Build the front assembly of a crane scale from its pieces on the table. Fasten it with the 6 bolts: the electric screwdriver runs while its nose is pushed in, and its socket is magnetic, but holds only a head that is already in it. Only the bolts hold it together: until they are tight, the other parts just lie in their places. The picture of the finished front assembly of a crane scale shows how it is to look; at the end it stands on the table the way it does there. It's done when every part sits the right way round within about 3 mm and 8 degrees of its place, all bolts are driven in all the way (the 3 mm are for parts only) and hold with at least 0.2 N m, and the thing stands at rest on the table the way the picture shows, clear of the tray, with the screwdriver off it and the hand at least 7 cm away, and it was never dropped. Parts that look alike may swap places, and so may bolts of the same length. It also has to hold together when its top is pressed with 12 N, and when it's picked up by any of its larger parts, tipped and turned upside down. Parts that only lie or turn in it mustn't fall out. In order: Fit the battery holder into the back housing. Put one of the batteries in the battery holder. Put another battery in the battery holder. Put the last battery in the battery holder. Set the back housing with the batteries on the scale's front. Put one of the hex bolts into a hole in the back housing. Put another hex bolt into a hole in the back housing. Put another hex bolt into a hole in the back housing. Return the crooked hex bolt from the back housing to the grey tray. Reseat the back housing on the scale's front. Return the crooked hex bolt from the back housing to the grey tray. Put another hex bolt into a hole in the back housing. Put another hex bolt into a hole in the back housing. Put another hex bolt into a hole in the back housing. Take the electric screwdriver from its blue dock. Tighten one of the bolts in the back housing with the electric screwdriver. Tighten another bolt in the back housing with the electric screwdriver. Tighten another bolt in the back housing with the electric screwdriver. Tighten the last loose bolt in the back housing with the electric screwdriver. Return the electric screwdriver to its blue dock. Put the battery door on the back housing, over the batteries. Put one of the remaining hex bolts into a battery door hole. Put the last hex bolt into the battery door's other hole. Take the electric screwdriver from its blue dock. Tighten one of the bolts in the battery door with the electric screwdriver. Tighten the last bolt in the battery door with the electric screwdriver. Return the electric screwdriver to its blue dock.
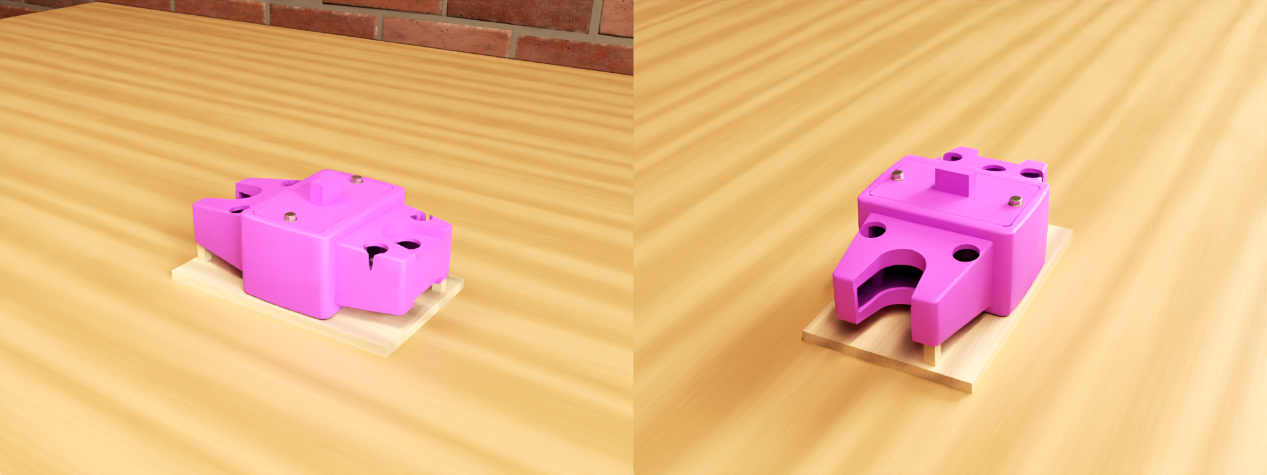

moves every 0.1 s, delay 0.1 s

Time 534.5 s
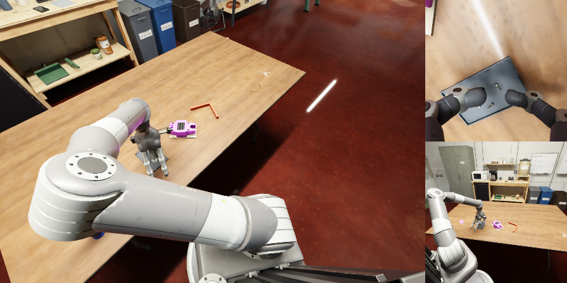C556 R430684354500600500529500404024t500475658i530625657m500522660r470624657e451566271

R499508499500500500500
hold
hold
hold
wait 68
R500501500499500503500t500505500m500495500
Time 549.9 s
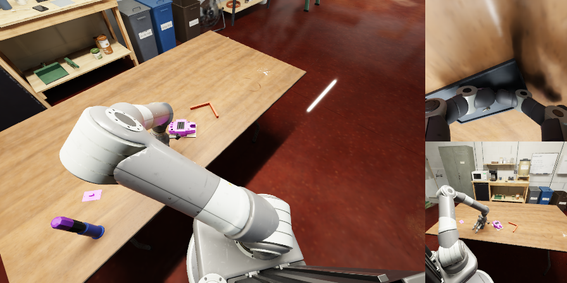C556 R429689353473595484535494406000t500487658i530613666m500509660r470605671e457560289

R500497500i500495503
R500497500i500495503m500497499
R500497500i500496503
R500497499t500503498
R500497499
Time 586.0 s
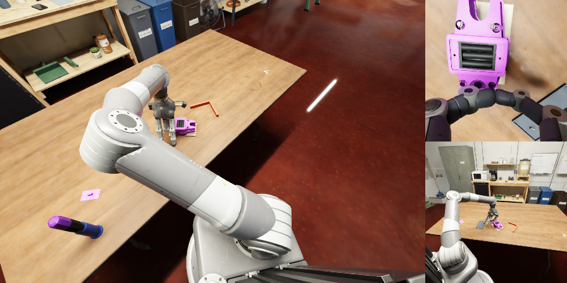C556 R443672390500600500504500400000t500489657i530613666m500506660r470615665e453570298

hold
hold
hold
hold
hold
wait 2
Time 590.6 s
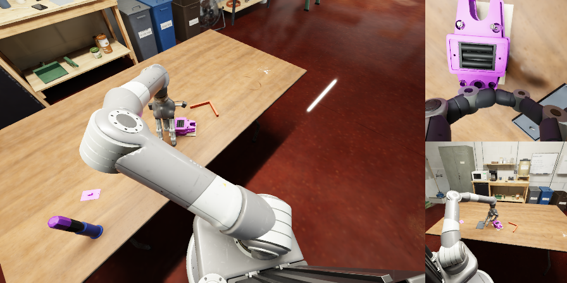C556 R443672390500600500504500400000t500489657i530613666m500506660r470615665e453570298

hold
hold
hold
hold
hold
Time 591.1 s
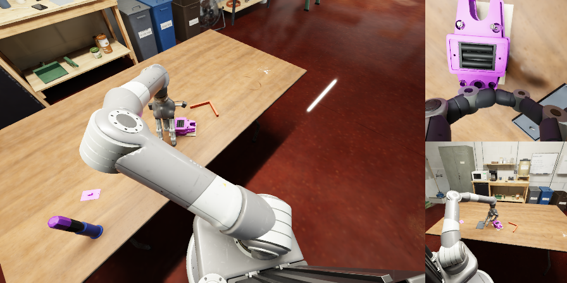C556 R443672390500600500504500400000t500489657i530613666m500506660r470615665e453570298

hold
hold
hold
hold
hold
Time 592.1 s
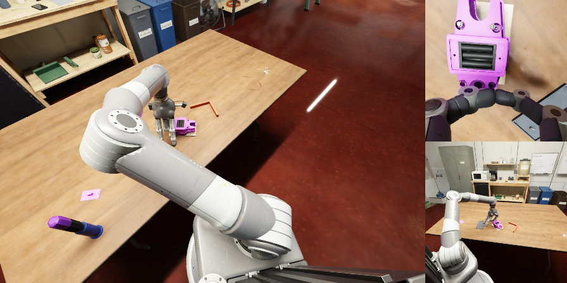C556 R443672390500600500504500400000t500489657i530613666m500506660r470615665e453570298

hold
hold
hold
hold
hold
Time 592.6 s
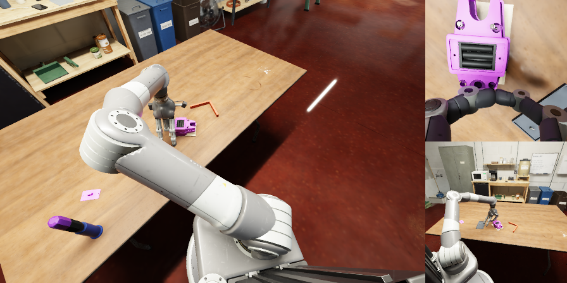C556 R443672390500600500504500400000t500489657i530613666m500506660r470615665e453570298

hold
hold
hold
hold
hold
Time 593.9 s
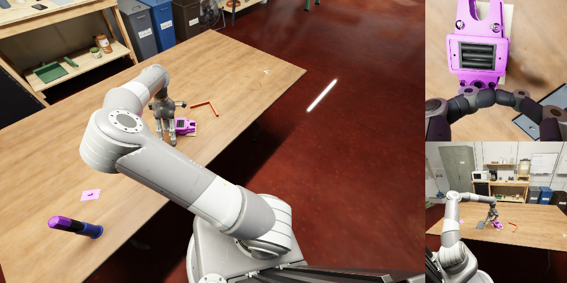C556 R443672390500600500504500400000t500489657i530613666m500506660r470615665e453570298

hold
hold
hold
hold
hold
hold
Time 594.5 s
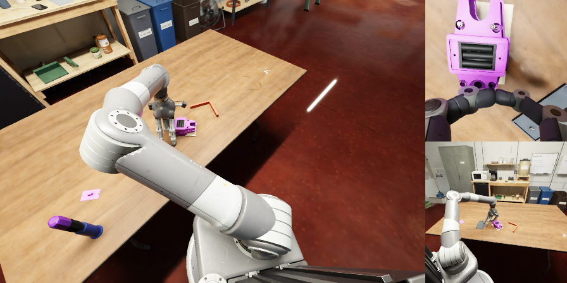C556 R443672390500600500504500400000t500489657i530613666m500506660r470615665e453570298

hold
hold
hold
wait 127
R501498500
R501496500
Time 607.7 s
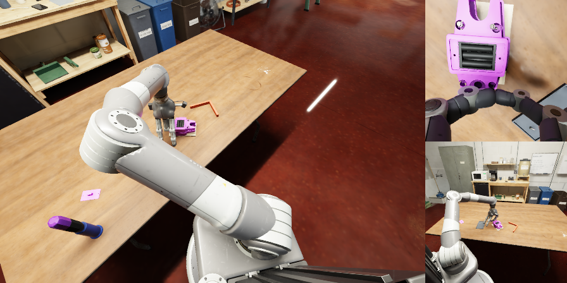C556 R444672390500600500504500400000t500489657i530613666m500506660r470615665e453570298

R500495500
R500495500
R500496500
R500496500
hold
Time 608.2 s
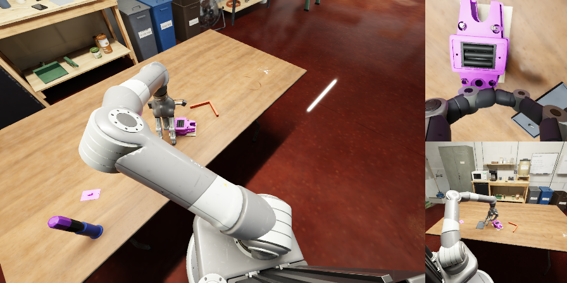C556 R444670390500600500504500400000t500489657i530613666m500506660r470615665e454569297

R500499500
hold
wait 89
R498499494499499502500
R495498486499497504500i500501500
R491496476499494506500i500502499
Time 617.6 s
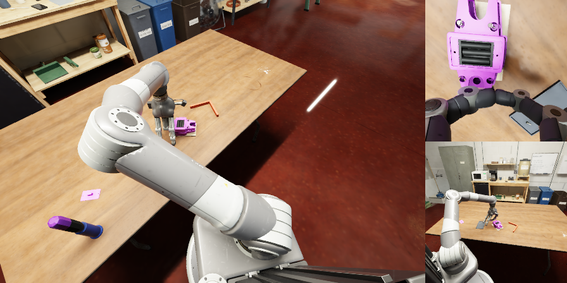C556 R442669387497600499506499400000t500489657i530613666m500506660r470615665e455567295

R488496467498491508500i500502499r500504496
R486495462497490510500i500502499r500505496
R485493460496490510500i500502499
R483494460496490510500i500501499m500499500
R483498461495490510500i500501499
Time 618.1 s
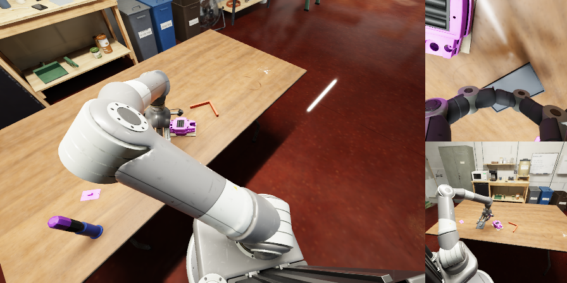C556 R434666366480598492525497403000t500489657i530616664m500506660r470618663e463553286

R486510466495491508500
R490524474497494505500r500502498
R493530484498497503500
R497528492
R500521497
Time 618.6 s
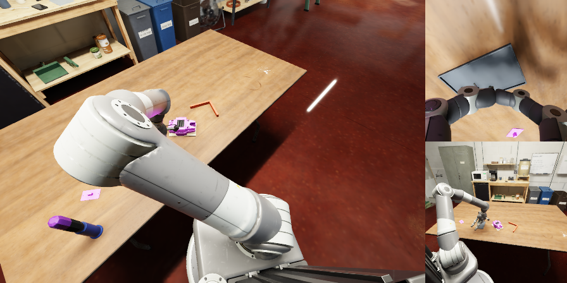C556 R429676353472595485535495406000t500489657i530617663m500506660r470617664e464552285

R500513498
R500507499
R501502500
hold
hold
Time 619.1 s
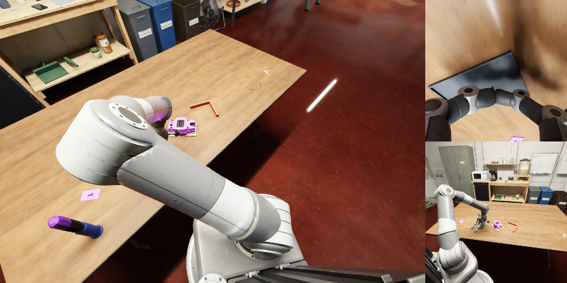C556 R429681352472595485535495406000t500489657i530617663m500506660r470616664e461555286

R500500500
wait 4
R500502500
R500505500
R500508500
R501509501
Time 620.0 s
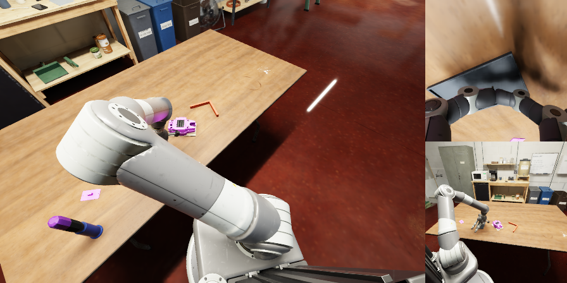C556 R429683352472595485534495406000t500489657i530617663m500506660r470616664e460556287

R501508501
R500506500e495505501
R499507499
Rt500500501
hold
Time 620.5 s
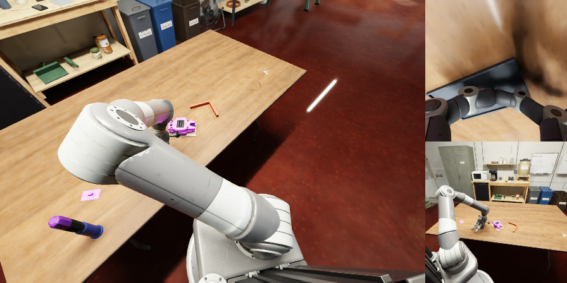C556 R429685353472595485534495406000t500489656i530617663m500507658r470616664e459558288

hold
hold
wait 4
Ri500501499m500499501r500505496
Rt500497501i500503498m500503501
Rt500493502i500506495m500509502r500508493
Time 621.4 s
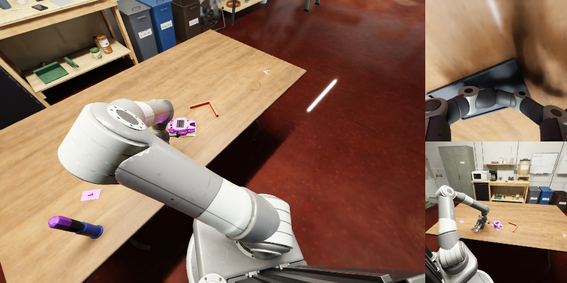C556 R429685353472595485534496406000t500489656i530618663m500507658r470618663e459558288

Rt500490502i500506495m500512502r500505495
Rt500490503m500512503r500504496
Rt500490504m500506501r500504496
Rt500491505m500502500r500503497
Rt500492505
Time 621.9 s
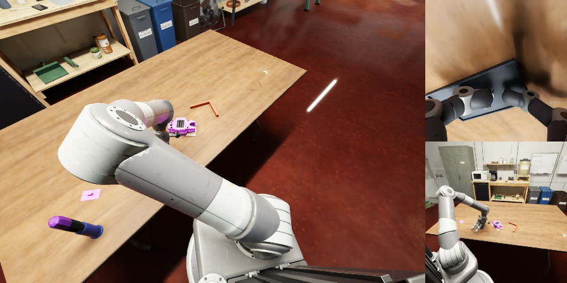C556 R429686353472595485534495406015t500481655i530624657m500519660r470621660e459558288

R499500499t500492502m500505500
R500494500t500488500m500513500r500503497
R500490500501500498500t500485504m500521509r500503497
R500488500503499493500t500482514m500520516r500503497
R499486501506499488500t500477516m500524515r500506494
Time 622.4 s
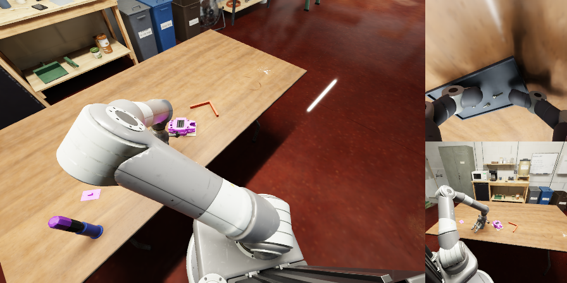C556 R429684353475596486534495406048t500465661i530625657m500535666r470618663e459557284

R499485501508500483500
R499485500509500480500
R499487500509499482500
R499490500507499486500
R500493501505500490500t500499499m500501500
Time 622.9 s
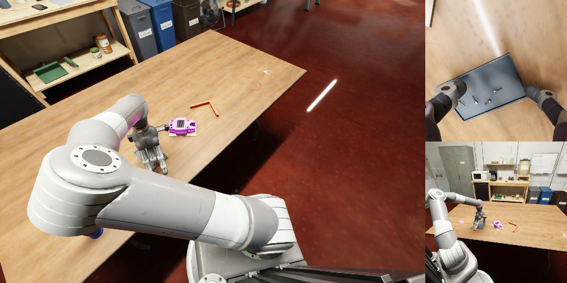C556 R430676354505600501535499406088t500443676i530625657m500555678r470619662e453564268

R500496501503500494500
hold
R500500500
hold
hold
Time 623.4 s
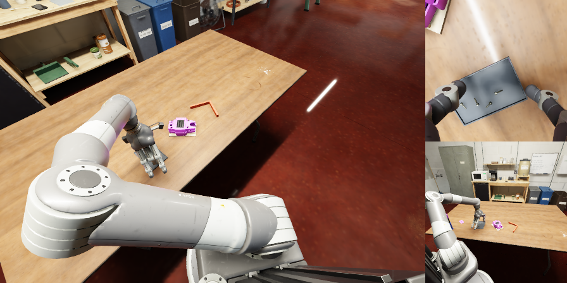C556 R430675354512599504535500406089t500442675i530625657m500555678r470619662e451566266

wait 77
R500498500
R500492500
R500486500
R501483500
R501484499
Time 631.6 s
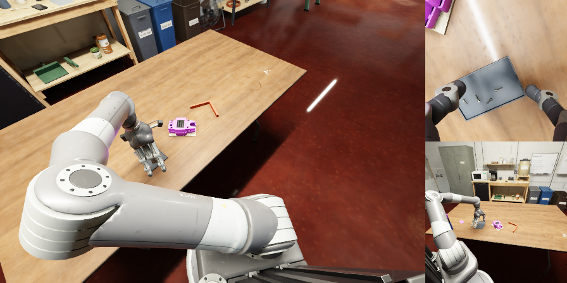C556 R430670354512599504535500406089t500442675i530625657m500555678r470619662e453563265

R500488499
R500493500
hold
R500499500
hold
hold
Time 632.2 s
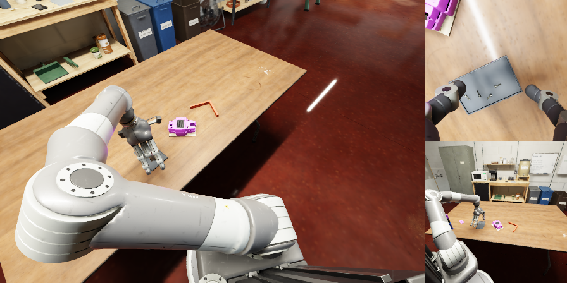C556 R430666354512599504535500406090t500442675i530625657m500555678r470619662e454562265

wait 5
Rm500501500r500504496
Rt500493503i500494505m500507502r500499501
Rt500481504i500482513m500519503r500489508
Rt500472501i500478515m500523501r500479512
Rt500476499i500474515m500521499r500481511
Rt500485498i500482509m500514498r500483508
Rt500492498i500489505m500511498
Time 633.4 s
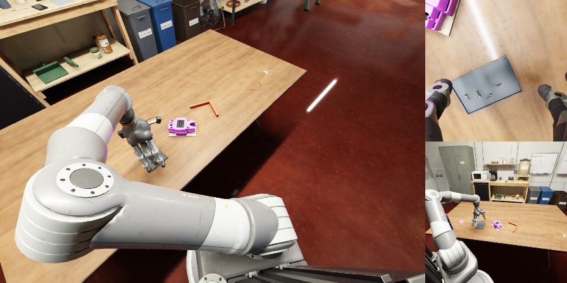C556 R430666354512599504535500406145t500414678i530598675m500582680r470598675e454562265

Rt500494498
hold
hold
hold
hold
hold
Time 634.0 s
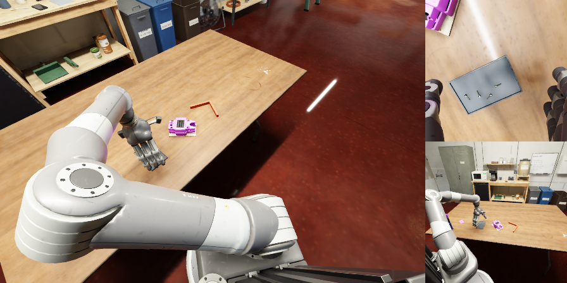C556 R430666354512599504535500406152t500407675i530591678m500591678r470591678e454562265

hold
R502496502
R504488505
R509483512500501500500t500509500i500491500m500491500r500492500
R516482521500503500500t500513500i500488500m500488500r500488500
R521488528500506500500t500512500i500489500m500489500r500489500
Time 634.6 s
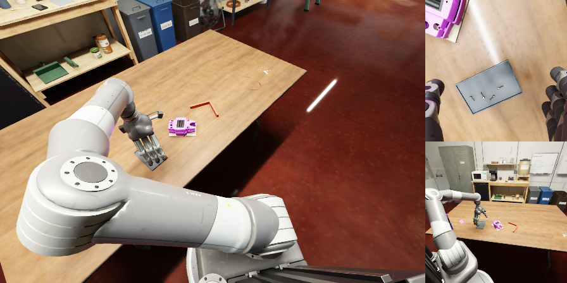C556 R434660359512599504533500405144t500415676i530582679m500582679r470582679e456559268

R525496532500507500500t500509499i500489499m500489499r500490499
R526501533500508500500t500507500i500489500m500489500r500490500
R527502534500508500500t500506500i500491500m500496500r500491500
R528502535500508499500t500507500i500495500m500495500r500496500
R528502535501508500500t500502500i500500499m500499500r500501500
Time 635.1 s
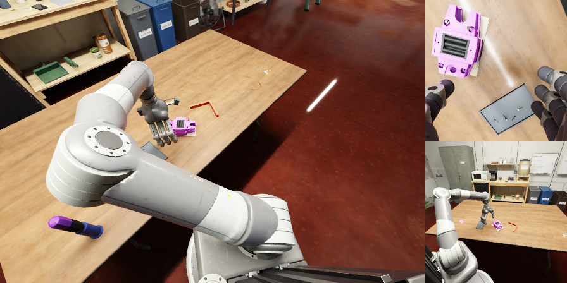C556 R448659378513599502518499402120t500427676i530568678m500570678r470568678e455562284

R527502534501508500500t500499500i500498500m500496500r500499500
R526501532501508500500t500500501i500497500m500496500r500496500
R522501529501507500500t500502500
R518501524500506500500t500504500r500497500
R513500517500504500500
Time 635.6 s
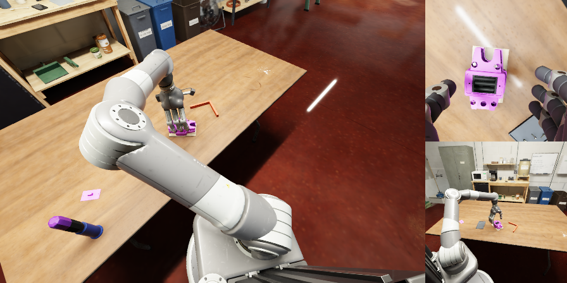C556 R460660394513599500505500400114t500428677i530565678m500565678r470565678e456566297

R508499511501502500500t500503499i500502500m500502500r500501500
R504499505501501500500
hold
hold
hold
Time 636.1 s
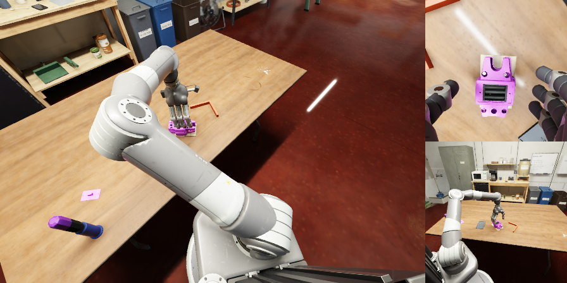C556 R463660398513599500501500400112t500432676i530566678m500566678r470566678e457567303

hold
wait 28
R498503500500500501500t500502500i500499500m500499500
R492510500500500504500t500510501i500495500m500495500r500496500
R488518500500501507500t500519501i500490501m500490501r500491501
R486524499500500508500t500527499i500486500m500486500r500486500
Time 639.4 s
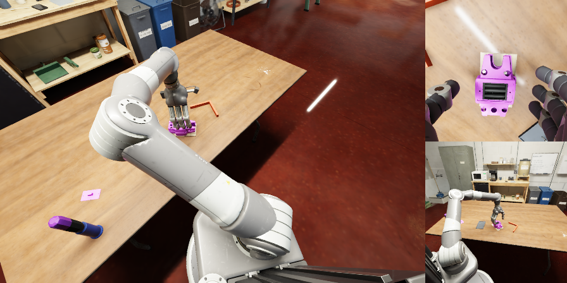C556 R460663398509600500501500400104t500437676i530563678m500564678r470564678e457568303

R487524499500500508500t500520499i500489500m500489500
R492521499500500505500t500487499i500506499m500505499r500505499
R497518499500500503500t500480500
R498515499t500480500i500508500
R500510500t500491499i500503500
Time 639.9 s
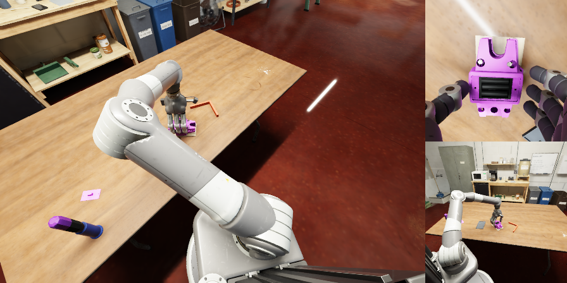C556 R455674397500600500501500400093t500443676i530560678m500559678r470559678e456570305

R500503500t500497499
R500500500
Rt500507500i500496500m500496500r500496500
Rt500514500i500488500m500487500r500488500
Ri500488500r500488500
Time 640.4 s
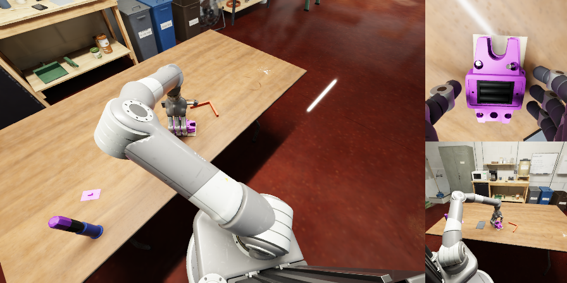C556 R455677397499600500501500400098t500438676i530560678m500560678r470560678e456572306

Ri500488500m500487500r500488500
Rt500493500i500499500m500500501r500499500
Rt500502500i500496500m500495500r500496500
Rt500517498i500489499m500488499r500489499
Rt500527496i500484498m500483498r500484498
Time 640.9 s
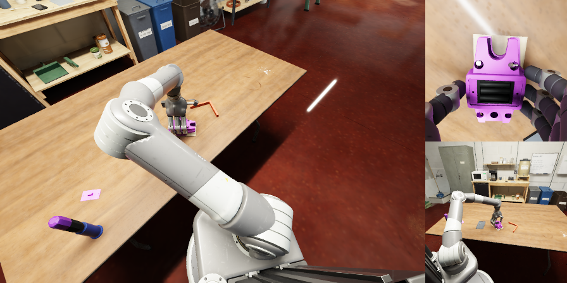C556 R455676397499600500501500400080t500445676i530548678m500548678r470548678e456572306

hold
Rt500526496i500486498m500483498r500485498
hold
hold
hold
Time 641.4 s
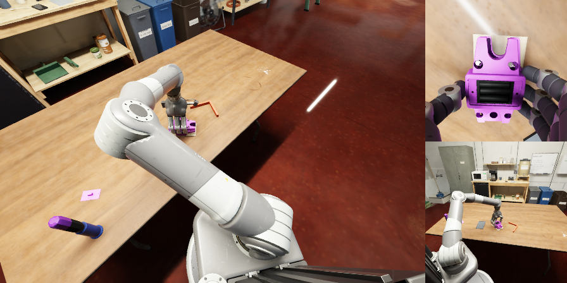C556 R455676397499600500501500400076t500447675i530545678m500546678r470545678e456572306

hold
hold
hold
hold
R500498500
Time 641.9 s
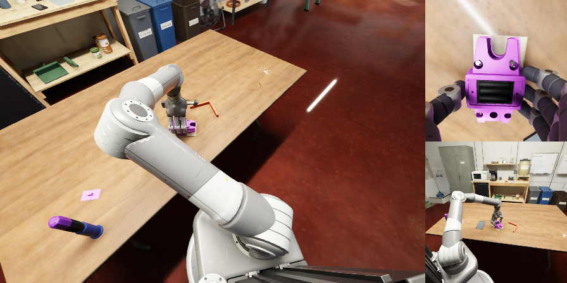C556 R455676397499600500501500400076t500447675i530545678m500546678r470545678e456572306

R500494500
R500491500
R500492499
R500495500
hold
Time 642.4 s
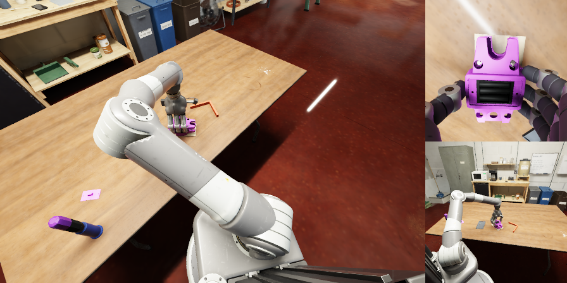C556 R455673397499600500501500400076t500447675i530545678m500546678r470545678e456570305

hold
hold
hold
hold
hold
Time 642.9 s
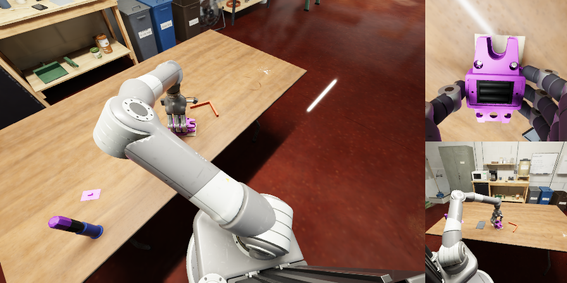C556 R455673397499600500501500400076t500447675i530545678m500546678r470545678e457570305

hold
hold
R501499497
R502499492
R504499488
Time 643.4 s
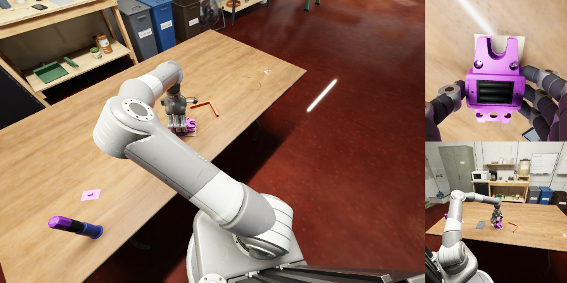C556 R455673396499600500501500400076t500447675i530545678m500546678r470545678e456569304

R505499487
R505499487
R504500488
R504500489
R504500491
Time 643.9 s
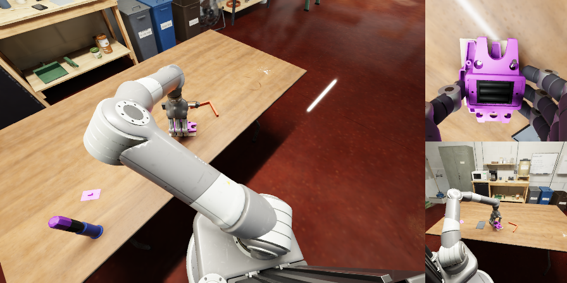C556 R458673390499600500501500400076t500447675i530545678m500546678r470545678e457566299

R503500493
hold
hold
hold
hold
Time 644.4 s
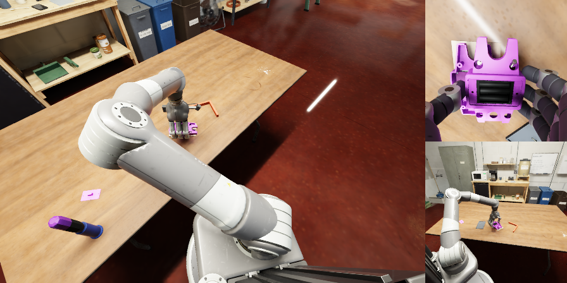C556 R459673387499600500501500400076t500447675i530545678m500546678r470545678e457565297

hold
hold
hold
hold
hold
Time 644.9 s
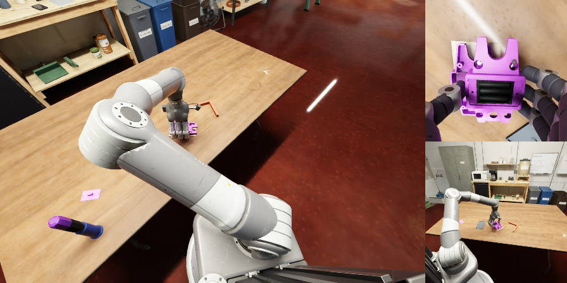C556 R459673387499600500501500400076t500447675i530545678m500546678r470545678e457565297

hold
hold
hold
hold
hold
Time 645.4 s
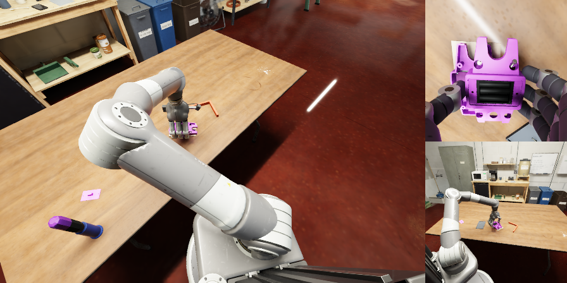C556 R459673387499600500501500400076t500447675i530545678m500546678r470545678e457565297

hold
hold
hold
hold
hold
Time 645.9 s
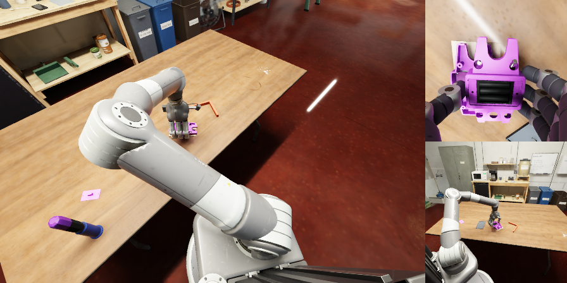C556 R459673387499600500501500400076t500447675i530545678m500546678r470545678e457565297

hold
hold
hold
hold
hold
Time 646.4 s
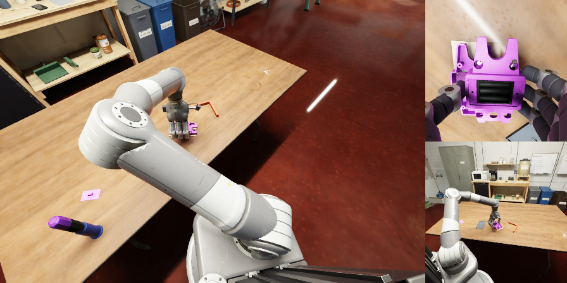C556 R459673387499600500501500400076t500447675i530545678m500546678r470545678e457565297

hold
hold
hold
hold
hold
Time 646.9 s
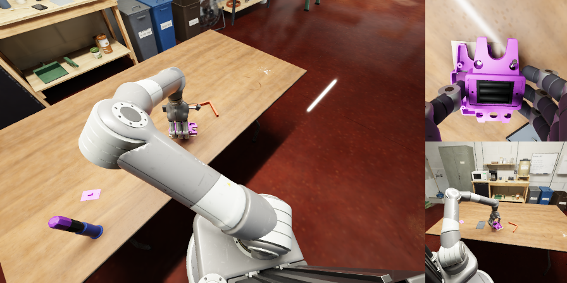C556 R459673387499600500501500400076t500447675i530545678m500546678r470545678e457565297

hold
hold
hold
hold
hold
